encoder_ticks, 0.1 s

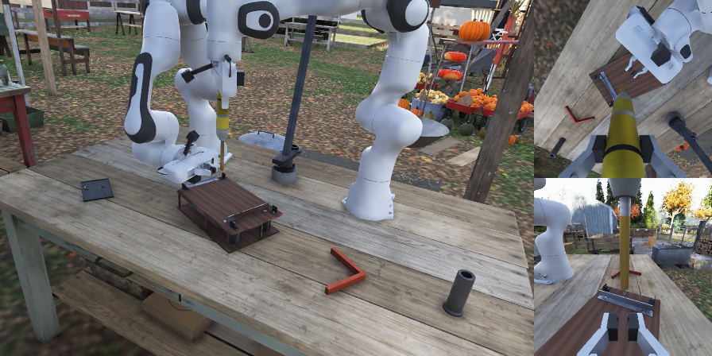R joints -5 18 19 146 102 79 16, 435 -61 180, 0 100 -2, 100 0 0, 9. L joints 41 -4 4 113 0 71 -3, 437 -21 399, -1 2 -100, -75 -66 -1, 34. Camera 1263 511 648, -82 -38 -43, -45 89 8
1997,2254,2268,3706,3204,2952,2224,9,2514,2002,2097,3336,2051,2861,2010,34

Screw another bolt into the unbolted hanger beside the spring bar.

1996,2190,2251,3729,3159,2885,2264,10,2514,2002,2097,3335,2051,2863,2010,0
